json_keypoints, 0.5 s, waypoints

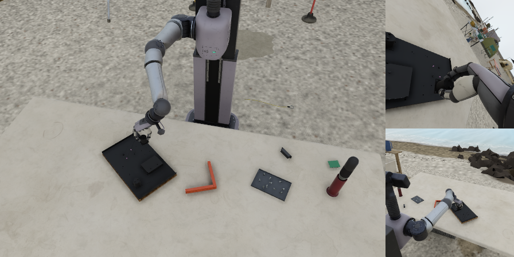R 644 -193 112, 0 0 -100, 22 -98 0, 21, tips 13 22 104, 20 56 105, 5 56 105, -8 36 47. Base. Camera 1398 211 1125, -64 -15 -76, -22 98 -1
{"arm": {"points": [644.0, -193.7, 231.7, 639.3, -173.2, 111.8, 648.3, -213.4, 111.6], "thumb": [12.6, 22.1, 104.2], "index": [20.0, 56.1, 105.1], "middle": [5.0, 55.7, 105.0], "ring": [-8.3, 35.7, 47.2]}, "base": [0.0, 0.0, 0.000]}

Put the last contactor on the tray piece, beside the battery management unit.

{"arm": {"points": [644.2, -198.2, 213.7, 638.8, -185.7, 93.8, 648.7, -210.0, 93.7], "thumb": [13.0, 32.3, 101.5], "index": [18.8, 51.4, 103.3], "middle": [4.9, 50.1, 103.2], "ring": [-8.3, 35.0, 47.7]}, "base": [0.2, 0.0, 0.000]}
